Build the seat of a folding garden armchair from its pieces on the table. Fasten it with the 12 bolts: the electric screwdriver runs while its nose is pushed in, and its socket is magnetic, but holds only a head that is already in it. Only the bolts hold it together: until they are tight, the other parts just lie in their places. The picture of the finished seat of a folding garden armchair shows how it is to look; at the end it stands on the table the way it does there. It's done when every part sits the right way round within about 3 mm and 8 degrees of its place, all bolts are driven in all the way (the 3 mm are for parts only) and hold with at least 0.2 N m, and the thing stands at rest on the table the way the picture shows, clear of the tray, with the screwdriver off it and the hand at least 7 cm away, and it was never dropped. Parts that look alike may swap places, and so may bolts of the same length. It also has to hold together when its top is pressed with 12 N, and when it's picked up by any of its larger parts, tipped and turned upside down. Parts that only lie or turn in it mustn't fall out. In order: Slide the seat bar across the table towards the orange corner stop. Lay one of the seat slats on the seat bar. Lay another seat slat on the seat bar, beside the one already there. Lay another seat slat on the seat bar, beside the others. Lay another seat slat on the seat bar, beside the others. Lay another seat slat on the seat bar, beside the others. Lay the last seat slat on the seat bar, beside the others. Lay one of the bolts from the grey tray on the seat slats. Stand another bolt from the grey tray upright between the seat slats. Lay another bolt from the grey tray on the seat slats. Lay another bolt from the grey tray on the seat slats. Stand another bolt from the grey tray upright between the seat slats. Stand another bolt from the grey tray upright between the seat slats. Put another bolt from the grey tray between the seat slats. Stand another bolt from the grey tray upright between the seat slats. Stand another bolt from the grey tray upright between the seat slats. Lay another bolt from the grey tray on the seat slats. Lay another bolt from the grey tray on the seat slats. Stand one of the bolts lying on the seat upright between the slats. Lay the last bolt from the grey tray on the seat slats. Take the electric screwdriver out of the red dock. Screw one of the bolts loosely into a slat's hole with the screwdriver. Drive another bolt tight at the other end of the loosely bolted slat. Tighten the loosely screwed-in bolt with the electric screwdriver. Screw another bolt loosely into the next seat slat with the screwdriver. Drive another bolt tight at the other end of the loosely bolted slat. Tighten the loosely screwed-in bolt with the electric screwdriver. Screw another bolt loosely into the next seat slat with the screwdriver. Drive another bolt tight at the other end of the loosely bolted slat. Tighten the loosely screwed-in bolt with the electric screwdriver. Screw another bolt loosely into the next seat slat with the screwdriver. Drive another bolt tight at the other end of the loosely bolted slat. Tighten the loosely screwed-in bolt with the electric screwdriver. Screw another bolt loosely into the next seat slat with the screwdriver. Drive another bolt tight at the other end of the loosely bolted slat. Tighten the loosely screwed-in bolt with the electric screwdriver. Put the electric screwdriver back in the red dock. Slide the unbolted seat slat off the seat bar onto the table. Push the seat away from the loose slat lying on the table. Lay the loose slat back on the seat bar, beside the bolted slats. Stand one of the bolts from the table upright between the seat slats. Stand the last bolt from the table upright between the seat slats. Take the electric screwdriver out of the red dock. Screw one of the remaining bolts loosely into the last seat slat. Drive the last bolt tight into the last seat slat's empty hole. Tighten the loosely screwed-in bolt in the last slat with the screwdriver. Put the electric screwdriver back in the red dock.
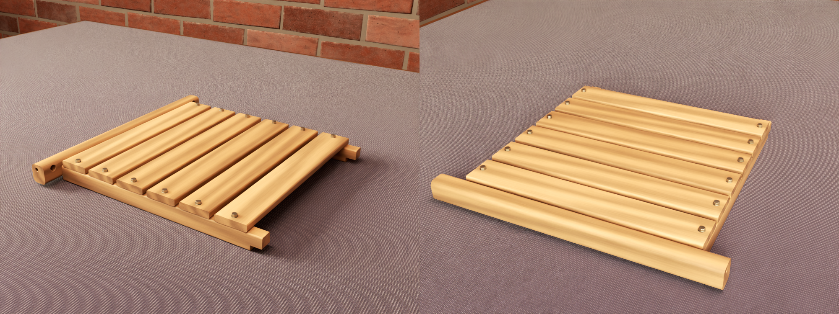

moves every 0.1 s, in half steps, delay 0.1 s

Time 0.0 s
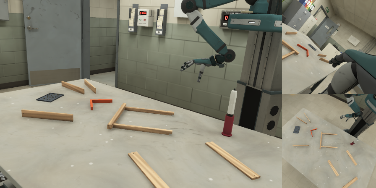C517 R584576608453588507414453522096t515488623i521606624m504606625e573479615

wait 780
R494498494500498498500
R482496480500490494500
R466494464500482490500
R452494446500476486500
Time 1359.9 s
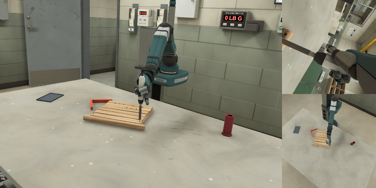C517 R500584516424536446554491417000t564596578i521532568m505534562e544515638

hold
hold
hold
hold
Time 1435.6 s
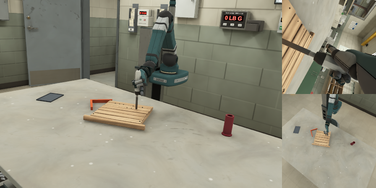C517 R494586558418535454545490411000t565596579i521532568m504534561e544498658

hold
hold
hold
hold
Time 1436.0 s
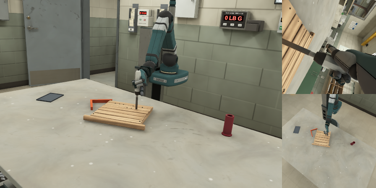C517 R494586558418535454545490411000t565596579i521532568m504534561e544498658

hold
R502500500
R500504500
R498508498
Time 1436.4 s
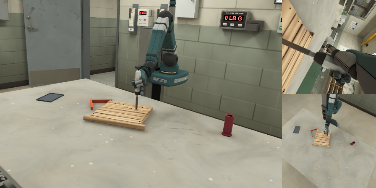C517 R494586558418535454545490411000t565596579i521532568m504534561e544498657

R498510498
R500502500
R502496502
hold
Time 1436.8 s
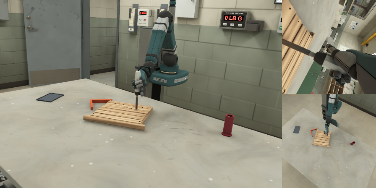C517 R494586558418535454545490411000t565596579i521532568m504534561e544498657

hold
R500500500500500500500
hold
hold
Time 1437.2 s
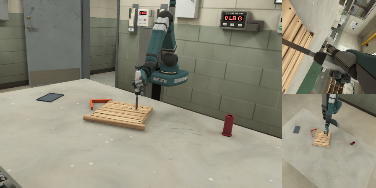C517 R494586558418535454545490411000t565596579i521532568m504534561e544498657

hold
R500502500
R500504500
hold
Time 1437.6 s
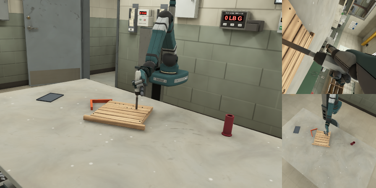C517 R494586558418535454545490411000t565596579i521532568m504534561e544498657

hold
hold
hold
hold
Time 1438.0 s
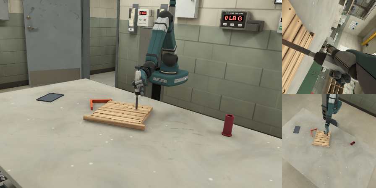C517 R495586558418535454545490411000t565596579i521532568m504534561e544498657

hold
hold
hold
hold
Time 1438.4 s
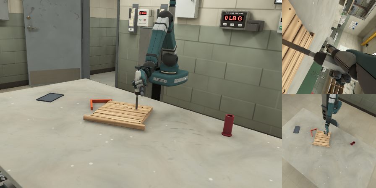C517 R495586558418535454545490411000t565596579i521532568m504534561e544498657

hold
hold
hold
hold
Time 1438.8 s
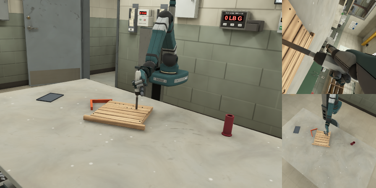C517 R495586558418535454545490411000t565596579i521532568m504534561e544498657

hold
hold
hold
hold
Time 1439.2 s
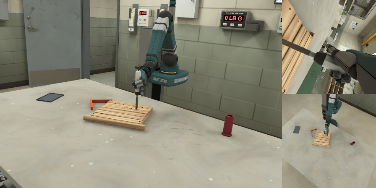C517 R495586558418535454545490411000t565596579i521532568m504534561e544498657

hold
hold
hold
hold
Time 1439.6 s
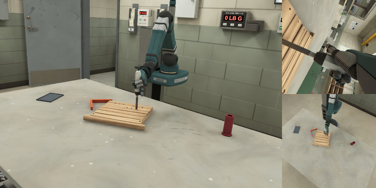C517 R495586558418535454545490411000t565596579i521532568m504534561e544498657

hold
hold
hold
hold
